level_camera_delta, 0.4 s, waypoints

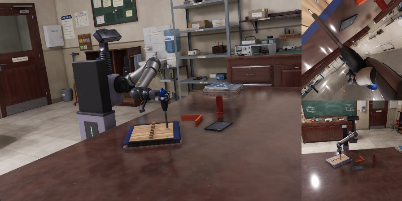R 43 326 1556, 35 5 -94, 94 0 35, 0, tips 12 50 97, 17 40 99, 4 30 99, -9 38 95. Base. Camera 526, -2 20 98, 99 11 0

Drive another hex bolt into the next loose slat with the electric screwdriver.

R500502500500500500500t509512494i499497500m500498500r500499500 B500500500
